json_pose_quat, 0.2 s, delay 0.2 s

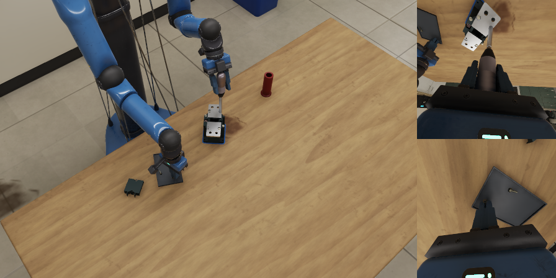R 545 -175 26, -1 2 -100, -97 -23 0, 3. L 467 117 233, 46 -12 -88, 26 96 0, 39. Base. Camera 1242 -577 1359, -45 37 -81, 64 77 -1
{"right": {"position": [0.545, -0.175, 0.026], "rotation": [0.006, -0.785, 0.620, 0.008], "gripper": 0.003}, "left": {"position": [0.467, 0.117, 0.233], "rotation": [0.244, 0.129, 0.961, -0.031], "gripper": 0.039}, "base": [0.000, 0.000, 0.000]}

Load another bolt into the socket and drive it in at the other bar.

{"right": {"position": [0.542, -0.170, 0.059], "rotation": [0.039, -0.722, 0.690, 0.035], "gripper": 0.000}, "left": {"position": [0.470, 0.109, 0.266], "rotation": [0.241, 0.129, 0.961, -0.032], "gripper": 0.001}}
